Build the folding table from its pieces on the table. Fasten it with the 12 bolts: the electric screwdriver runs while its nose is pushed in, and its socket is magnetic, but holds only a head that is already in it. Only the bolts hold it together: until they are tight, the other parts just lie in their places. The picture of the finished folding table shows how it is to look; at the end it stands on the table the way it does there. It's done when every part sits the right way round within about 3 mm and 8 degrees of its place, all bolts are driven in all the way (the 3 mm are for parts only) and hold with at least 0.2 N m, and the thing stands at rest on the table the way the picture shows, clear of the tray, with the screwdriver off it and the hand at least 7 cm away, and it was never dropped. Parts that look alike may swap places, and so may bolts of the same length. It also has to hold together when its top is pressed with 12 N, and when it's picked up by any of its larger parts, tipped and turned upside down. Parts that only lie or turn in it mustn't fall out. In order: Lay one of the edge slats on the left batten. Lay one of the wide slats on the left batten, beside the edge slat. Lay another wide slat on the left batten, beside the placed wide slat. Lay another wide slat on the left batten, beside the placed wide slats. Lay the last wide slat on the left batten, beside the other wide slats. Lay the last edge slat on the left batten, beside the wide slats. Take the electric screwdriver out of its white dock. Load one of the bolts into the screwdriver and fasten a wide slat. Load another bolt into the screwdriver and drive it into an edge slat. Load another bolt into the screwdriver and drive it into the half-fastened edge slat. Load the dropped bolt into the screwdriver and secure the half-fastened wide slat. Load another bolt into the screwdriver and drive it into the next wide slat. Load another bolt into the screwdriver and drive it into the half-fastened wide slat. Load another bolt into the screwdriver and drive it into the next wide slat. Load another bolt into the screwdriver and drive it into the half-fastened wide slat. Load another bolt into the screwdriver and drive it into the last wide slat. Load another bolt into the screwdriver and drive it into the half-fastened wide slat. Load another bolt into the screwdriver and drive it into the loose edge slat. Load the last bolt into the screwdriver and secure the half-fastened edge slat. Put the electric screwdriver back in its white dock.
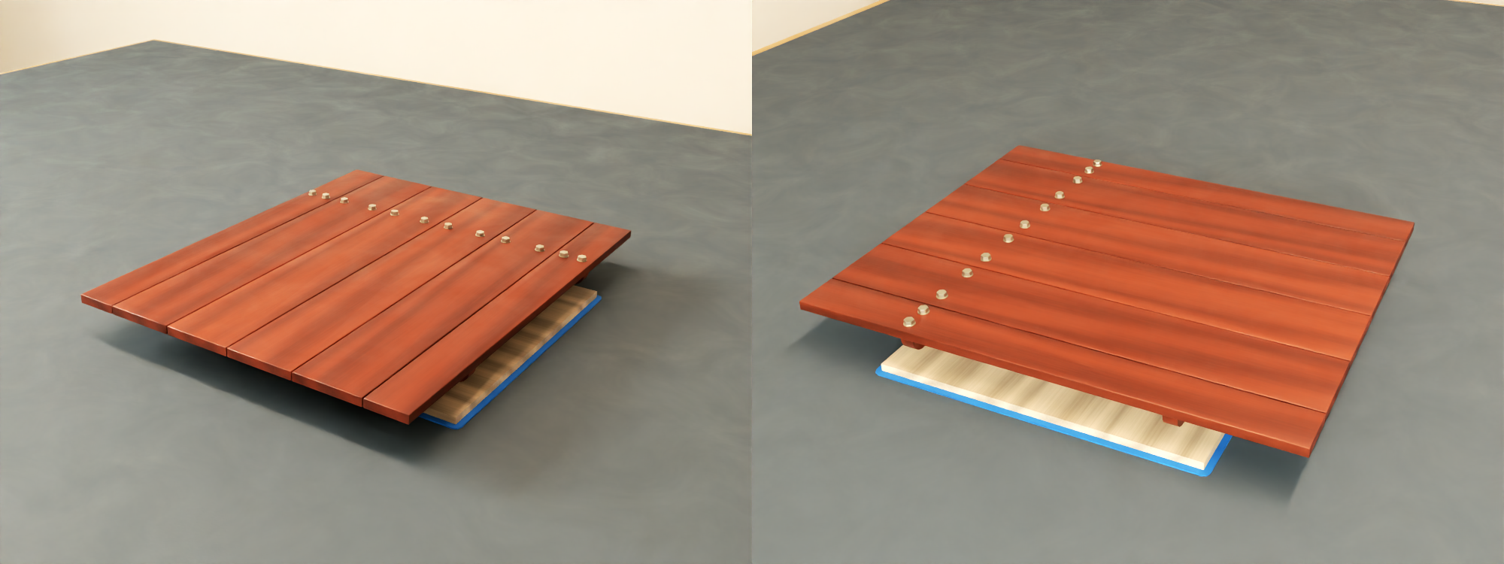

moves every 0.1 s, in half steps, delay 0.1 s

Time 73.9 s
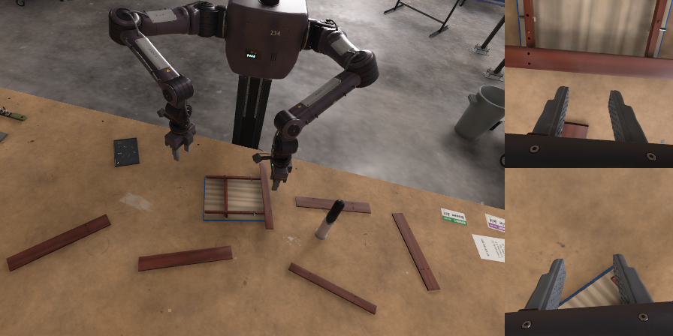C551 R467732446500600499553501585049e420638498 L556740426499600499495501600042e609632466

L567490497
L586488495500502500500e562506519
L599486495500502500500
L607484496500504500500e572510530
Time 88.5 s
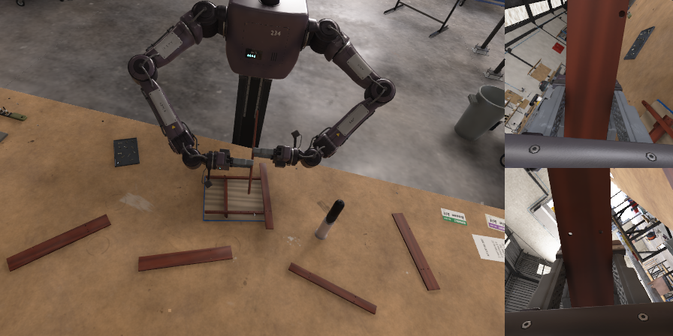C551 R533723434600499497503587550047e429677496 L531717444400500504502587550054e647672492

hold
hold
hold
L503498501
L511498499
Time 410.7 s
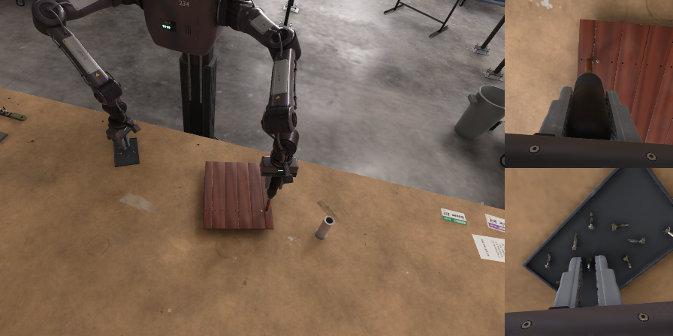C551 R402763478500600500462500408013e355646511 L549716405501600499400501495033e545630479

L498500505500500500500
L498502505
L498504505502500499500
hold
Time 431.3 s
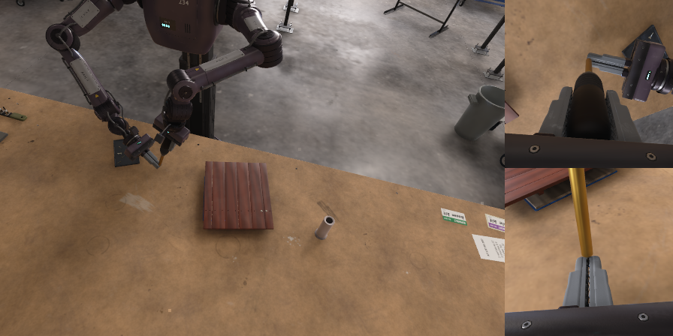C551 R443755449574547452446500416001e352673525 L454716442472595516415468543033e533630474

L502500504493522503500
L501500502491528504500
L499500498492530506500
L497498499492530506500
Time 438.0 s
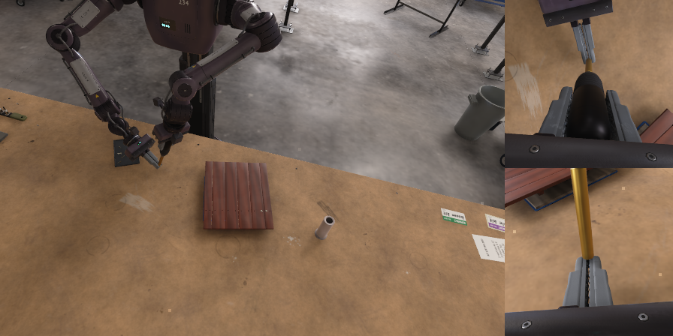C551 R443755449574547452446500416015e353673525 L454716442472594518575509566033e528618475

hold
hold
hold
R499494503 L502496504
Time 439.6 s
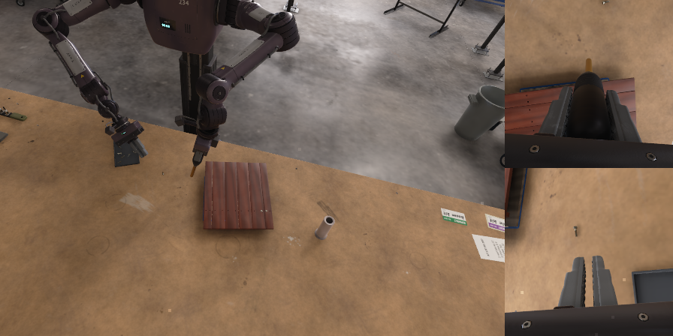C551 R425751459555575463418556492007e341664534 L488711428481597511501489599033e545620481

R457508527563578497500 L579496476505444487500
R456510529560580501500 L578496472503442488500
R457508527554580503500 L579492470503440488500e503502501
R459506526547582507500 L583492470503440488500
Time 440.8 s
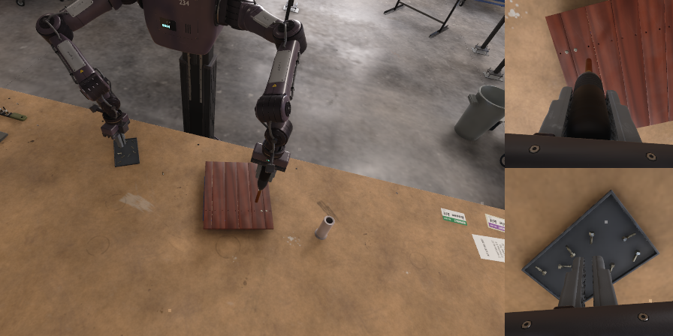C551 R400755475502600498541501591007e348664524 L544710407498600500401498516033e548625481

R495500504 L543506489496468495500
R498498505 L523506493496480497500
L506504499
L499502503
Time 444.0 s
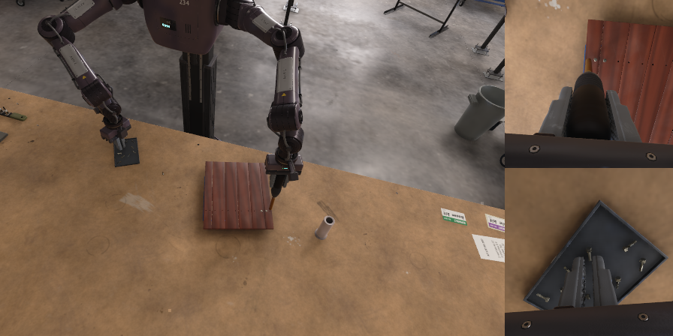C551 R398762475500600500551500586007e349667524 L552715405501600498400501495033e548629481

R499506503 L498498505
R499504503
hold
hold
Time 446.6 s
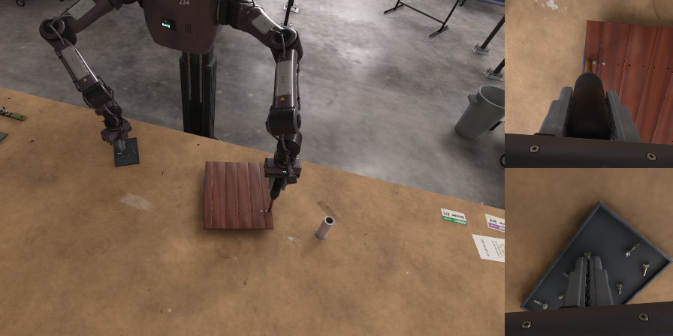C551 R399764475500600500551500586001e350667524 L552718405500600498400500495033e548631480

hold
hold
hold
hold
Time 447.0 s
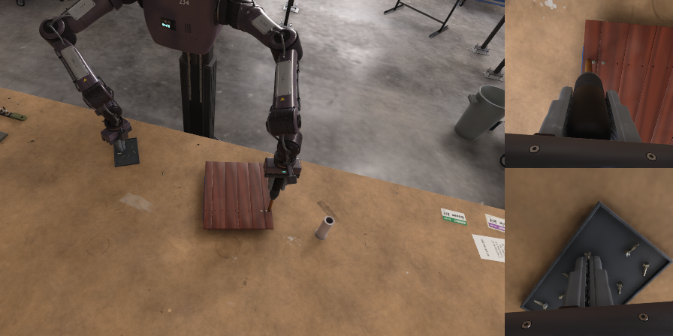C551 R399764475500600500551500586001e350667524 L552718405500600498400500495033e548631480

hold
L503506505
hold
L501506506
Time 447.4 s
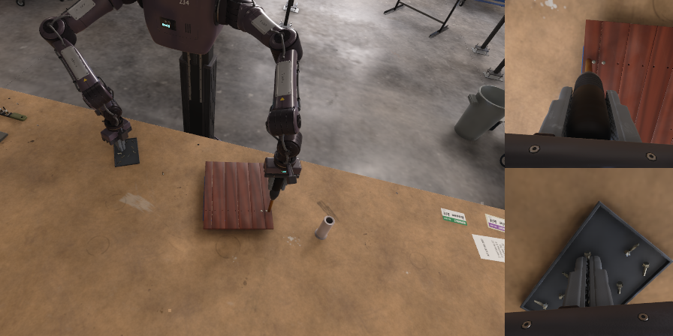C551 R399764475500600500551500586001e350667524 L552718405500600498400500495033e548631480

hold
hold
hold
L503506505
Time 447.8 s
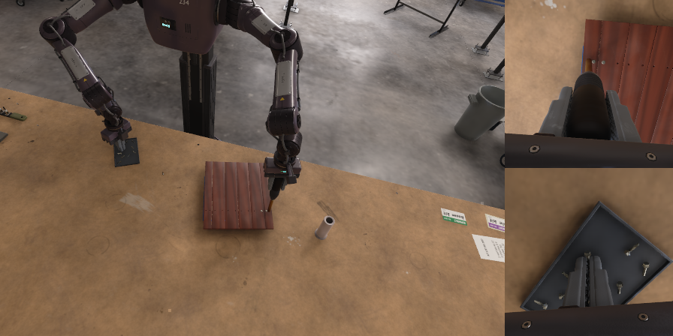C551 R399764475500600500551500586001e350667524 L552718406500600498400500495033e548631480

L502508504
hold
L503506505
L502506508
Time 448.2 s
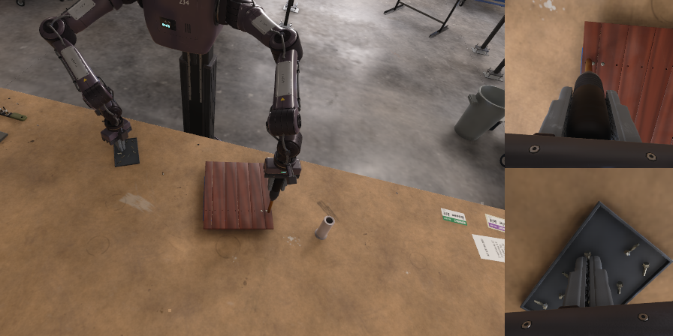C551 R399764475500600500551500586001e350667524 L552719405500600497400500495033e548631480

hold
hold
L503508505
hold
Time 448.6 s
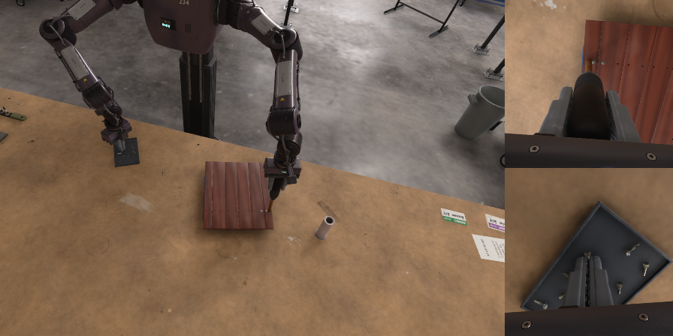C551 R399764475500600500551500586001e350667524 L552719405500600498400500495033e548631480

hold
hold
hold
hold
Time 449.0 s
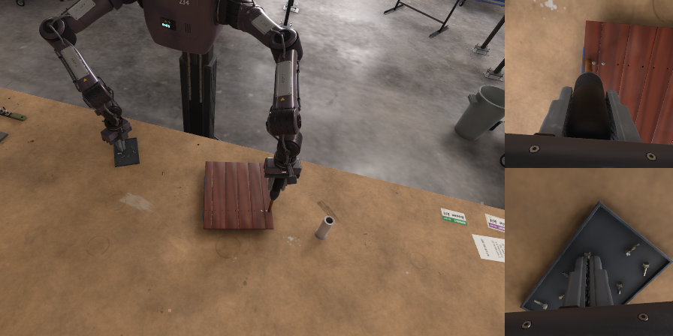C551 R399764475500600500551500586001e350667524 L552719405500600497400500495033e548631480

hold
hold
hold
hold
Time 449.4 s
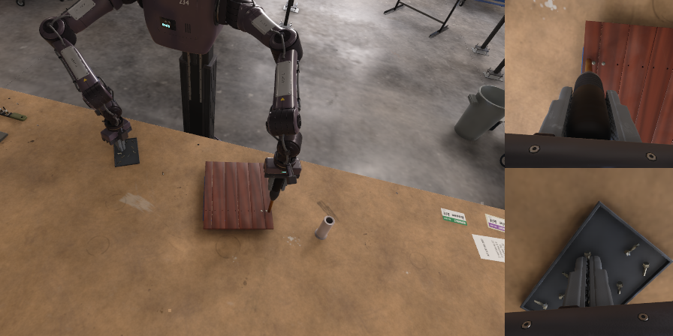C551 R399764475500600500551500586001e350667524 L552719405501600498400501495033e547631480

hold
hold
hold
hold
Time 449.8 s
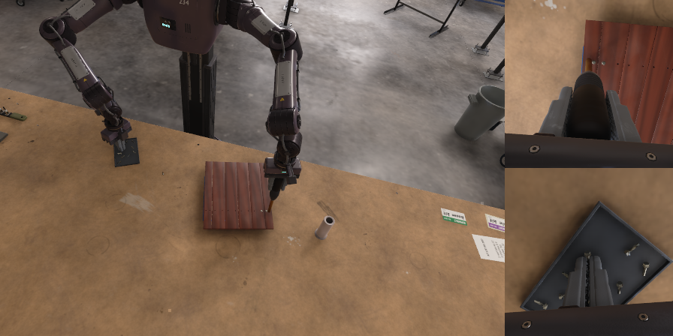C551 R399764475500600500551500586001e350667524 L552719405500600497400500495033e548631480

L501508506
hold
hold
hold
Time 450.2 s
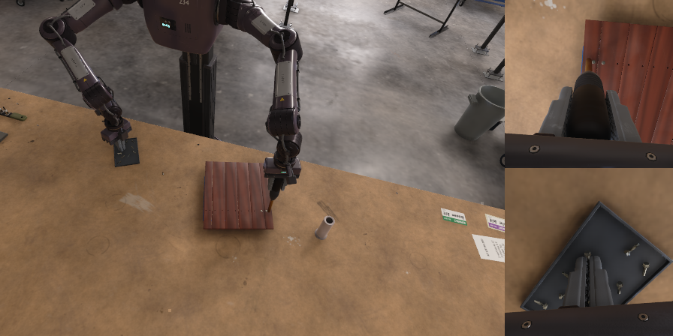C551 R399764475500600500551500586001e350667524 L552719405500600498400500495033e548631480

hold
hold
L503510505
hold
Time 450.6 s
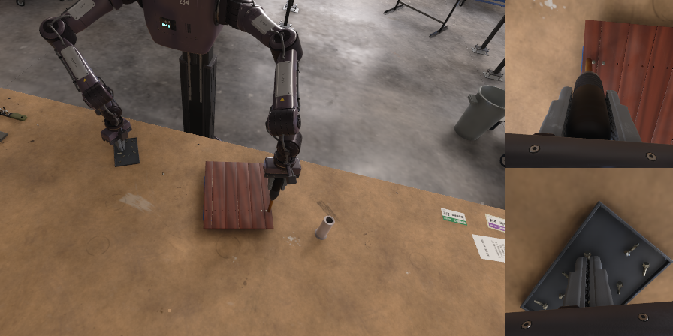C551 R399764475500600500551500586001e350667524 L552719405500600497400500495033e548631480

hold
hold
hold
hold
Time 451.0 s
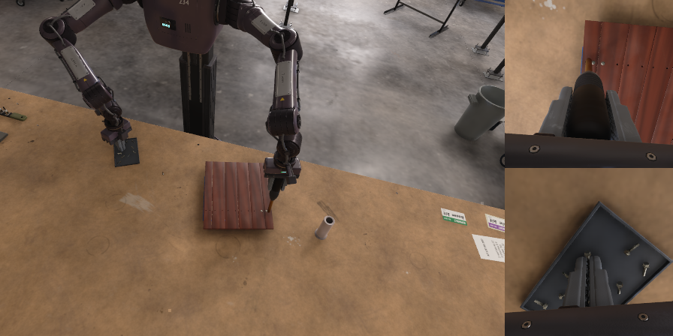C551 R399764475500600500551500586001e350667524 L552719405500600497400500495033e548631480

hold
hold
hold
hold
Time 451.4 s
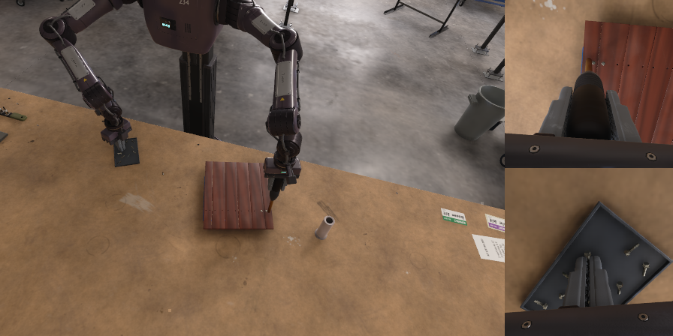C551 R399764475500600500551500586001e350667524 L552719405500600497400500495033e548631480

hold
hold
hold
L503504505
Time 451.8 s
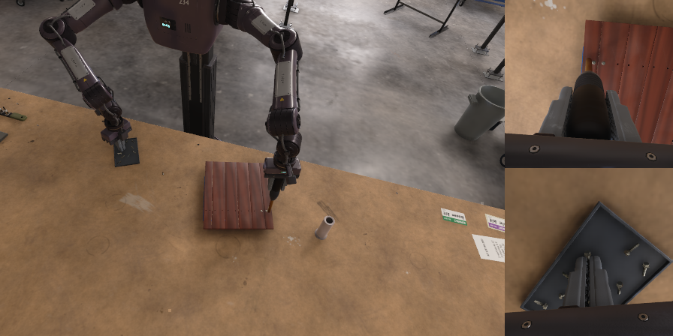C551 R399764475500600500551500586001e350667524 L551719405500600498400500495033e548631480

L503500505
L503498505
L503498507
hold
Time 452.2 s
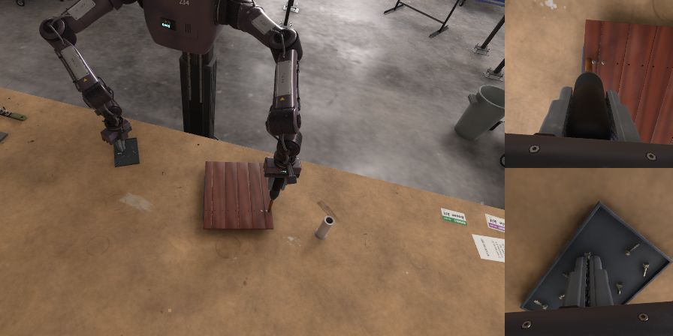C551 R399764475500600500551500586001e350667524 L552718405500600498400500495033e548631480

hold
L500506504
L500510504
L500512504
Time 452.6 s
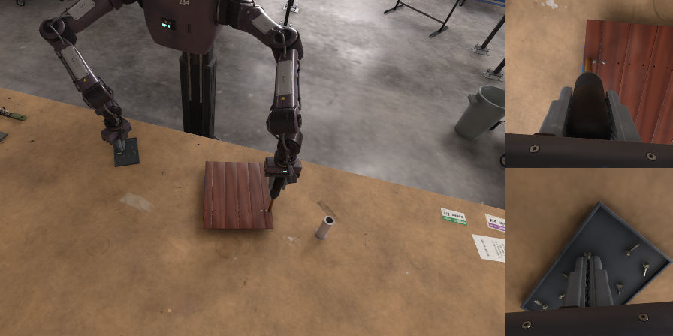C551 R399764475500600500551500586001e350667524 L552718406500600498400500495033e548631480

L500514504
hold
hold
L503514505
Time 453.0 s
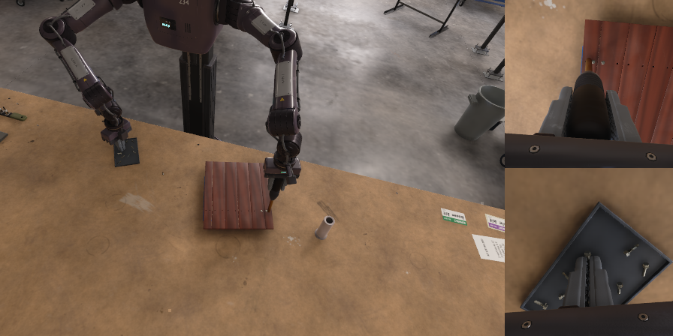C551 R398764475500600500551500586001e350667524 L551719405500600498400500495033e547631480

L505512506
hold
hold
hold
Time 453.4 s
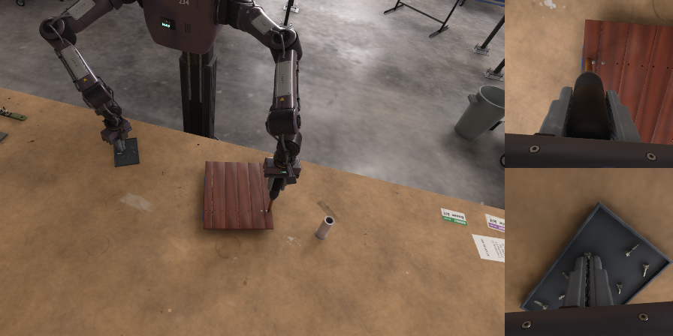C551 R398764475500600500551500586001e350667524 L551719405500600497400500495033e548631480

hold
hold
hold
hold
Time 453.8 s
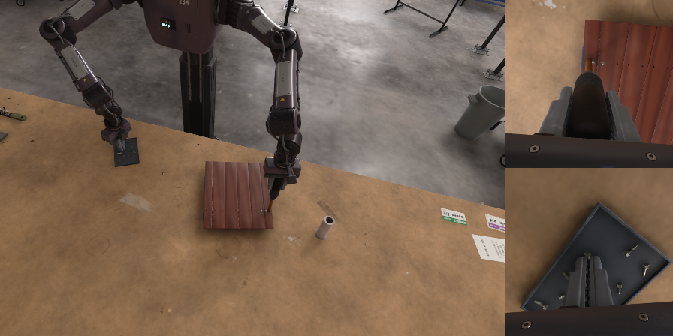C551 R398764475500600500551500586001e350667524 L552719405500600498400500495033e548631480

hold
hold
hold
hold
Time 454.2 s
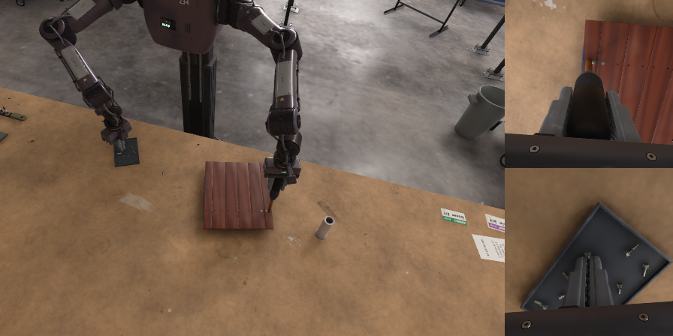C551 R398764475500600500551500586001e350667524 L551719405500600497400500495033e548631480

L503510507
L503504505
L503500505
L503498505
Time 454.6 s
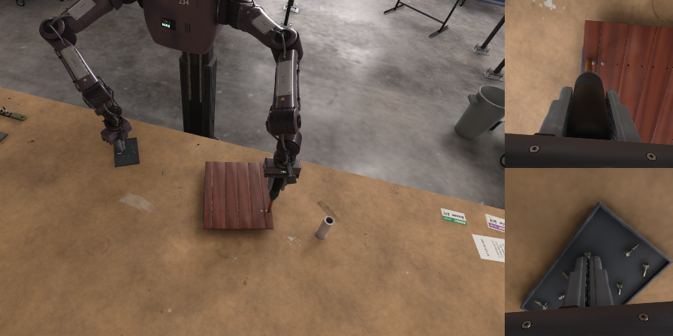C551 R398764475500600500551500586001e350667524 L552718405500600497400500495033e548631480

L503498505
hold
L500502504
L500506504
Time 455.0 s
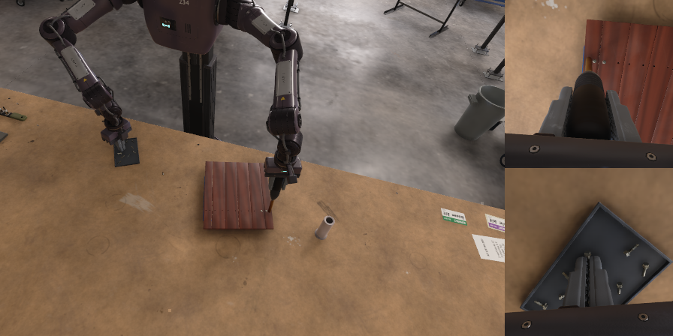C551 R398764475500600500551500586001e350667524 L552718405500600498400500495033e548631480

L500510504
L500512504
L501514506
hold
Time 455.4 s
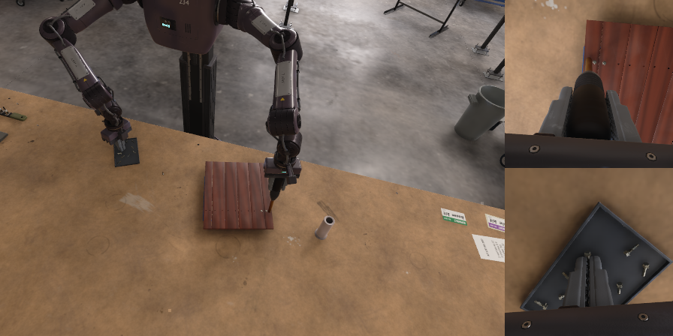C551 R398764475500600500551500586001e350667524 L552719405500600497400500495033e548631480

hold
hold
hold
hold
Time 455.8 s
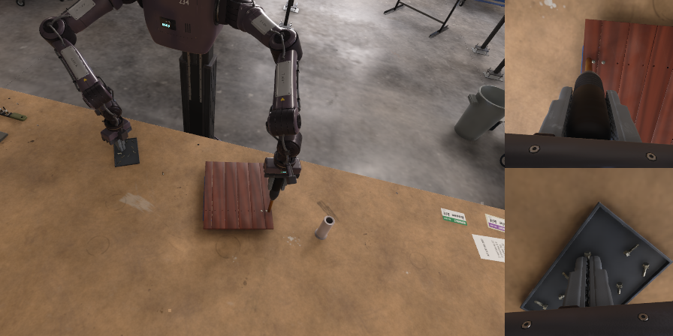C551 R398764475500600500551500586001e350667524 L552719406500600498400500495033e548632480

hold
hold
hold
hold
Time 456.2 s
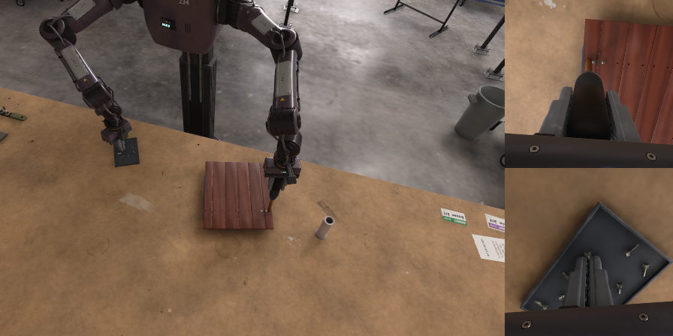C551 R398764475500600500551500586001e350667524 L552719406500600498400500495033e548632480

hold
hold
hold
hold
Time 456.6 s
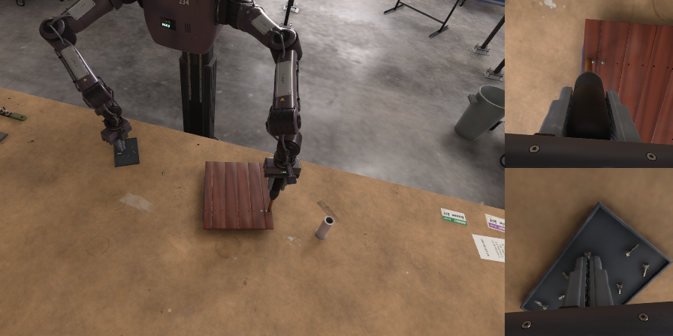C551 R398764475500600500551500586001e350667524 L552719406500600498400500495033e548632480

hold
hold
hold
hold
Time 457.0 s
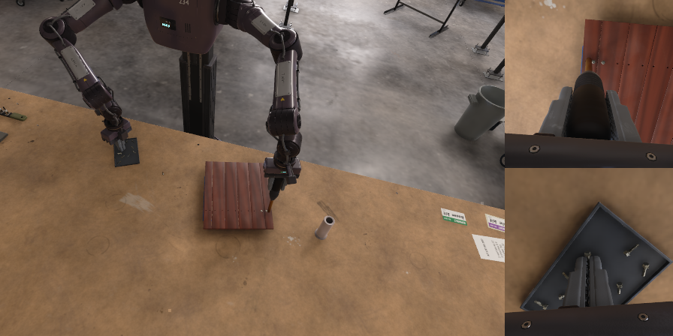C551 R398764475500600500551500586001e350667524 L552719405500600497400499495033e548632480

hold
hold
hold
hold
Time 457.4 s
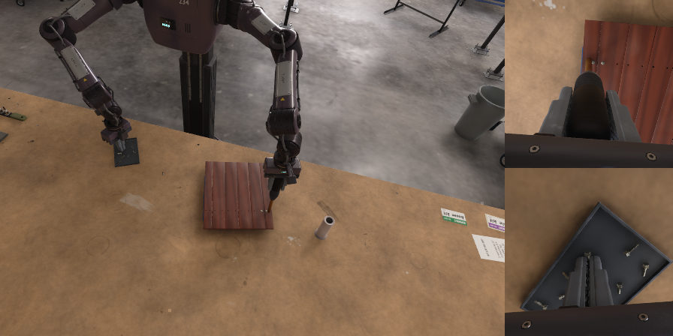C551 R398764475500600500551500586001e350667524 L552719406500600498400500495033e548632480

hold
hold
hold
hold
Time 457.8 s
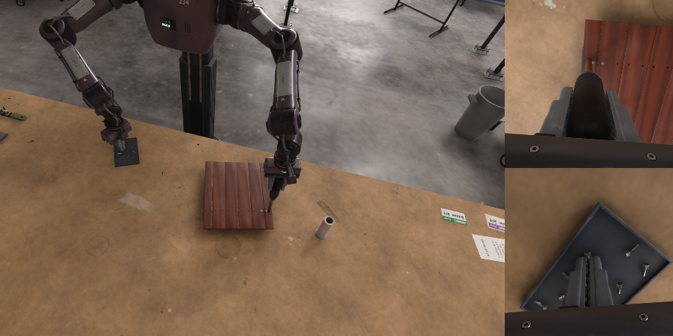C551 R398764475500600500551500586001e350667524 L552719405500600497400500495033e548631480

hold
hold
hold
hold
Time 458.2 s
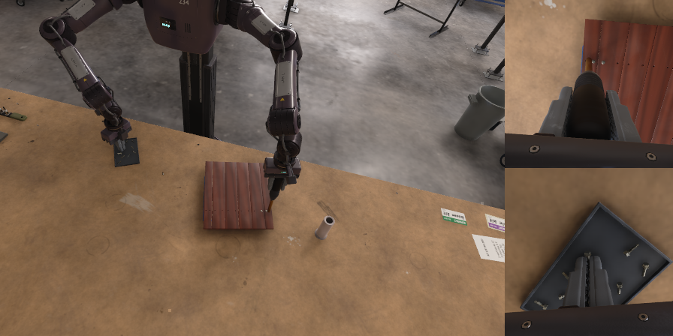C551 R398764475500600500551500586001e350667524 L552719406500600498400500495033e548632480

hold
hold
hold
hold
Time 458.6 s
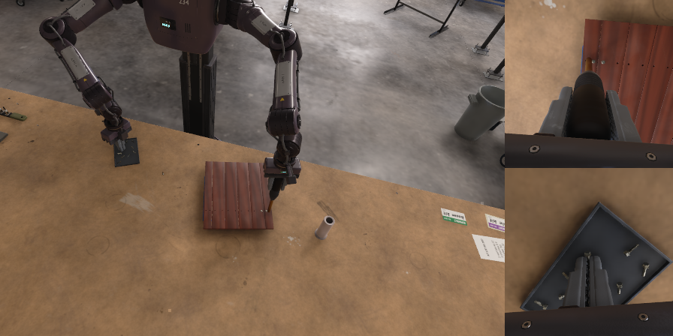C551 R398764475500600500551500586001e350667524 L551719406500600498400500495033e548632480

hold
hold
hold
hold
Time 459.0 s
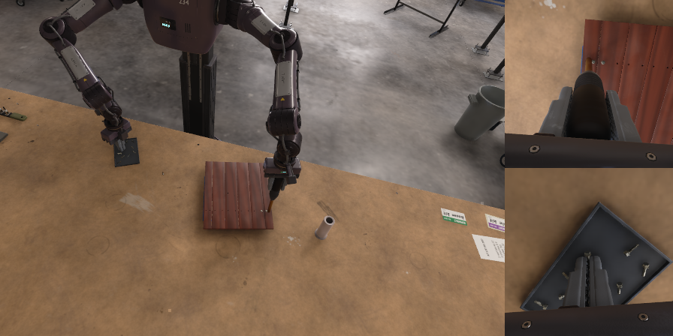C551 R398764475500600500551500586001e350667524 L552719406500600498400500495033e548632480

hold
hold
hold
hold
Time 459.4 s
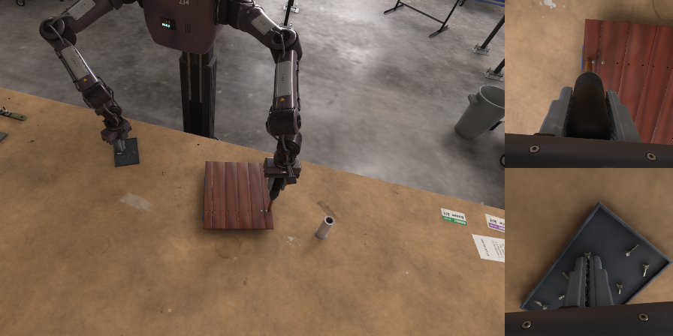C551 R398764475500600500551500586001e350667524 L552719406500600498400500495033e548632480

hold
hold
hold
hold
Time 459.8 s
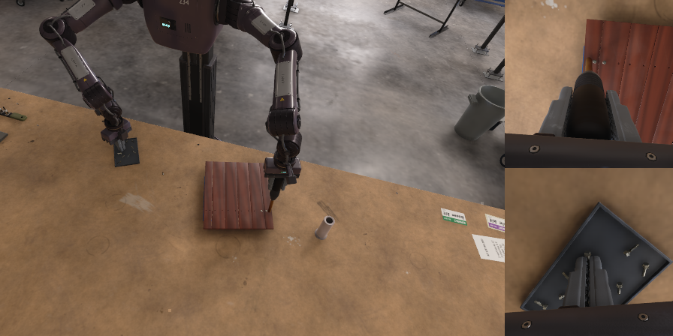C551 R398764475500600500551500586001e350667524 L551719406500600498400500495033e548632480

hold
hold
hold
hold
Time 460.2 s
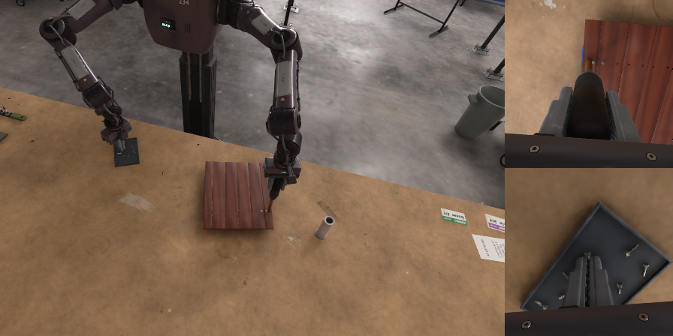C551 R398764475500600500551500586001e350667524 L552719406500600498400500495033e548632480

hold
hold
hold
hold
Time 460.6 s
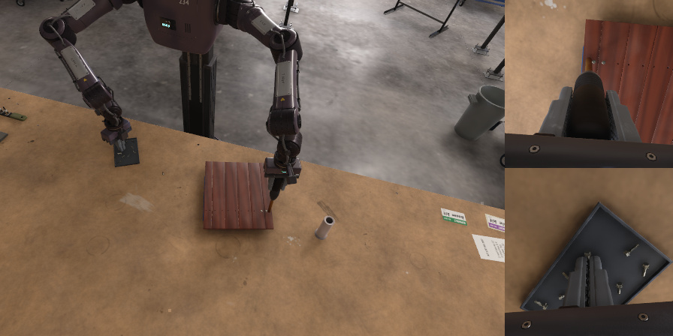C551 R398764475500600500551500586001e350667524 L552719405500600497400499495033e548632480

hold
hold
hold
hold
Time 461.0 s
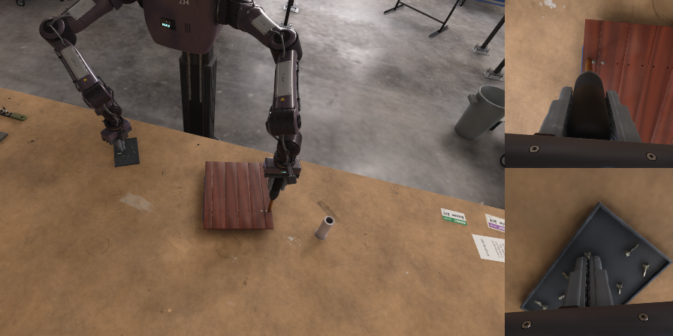C551 R398764475500600500551500586001e350667524 L552719406500600498400500495033e548632480

hold
hold
hold
hold
